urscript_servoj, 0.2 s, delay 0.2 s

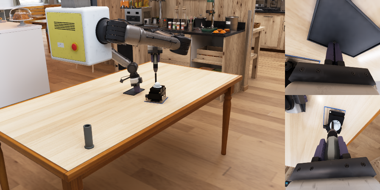R joints 71 32 -77 100 74 -94 -149, 527 -125 272, 2 0 -100, 56 -83 1, 30. L joints 69 13 -116 67 82 -45 -6, 549 49 18, 7 -16 -98, 91 40 0, 2. Torso joints 427. Base. Camera -1072 -1215 733, 75 57 -34, 59 -80 -3
servoj([1.2441, 0.5616, -1.3499, 1.7388, 1.2889, -1.6440, -2.6074]) # right
rq_move(172) # right
servoj([1.2055, 0.2305, -2.0180, 1.1630, 1.4369, -0.7832, -0.1053]) # left
rq_move(251) # left
set_torso([0.427])
set_base([0.000, 0.000, 0.0000])

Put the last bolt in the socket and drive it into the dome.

servoj([1.2356, 0.5619, -1.3542, 1.7389, 1.2867, -1.6380, -2.6076]) # right
rq_move(255) # right
servoj([1.2419, 0.2642, -2.0339, 1.2558, 1.3642, -0.7638, -0.0751]) # left
rq_move(254) # left
set_base([0.000, 0.000, 0.0002])
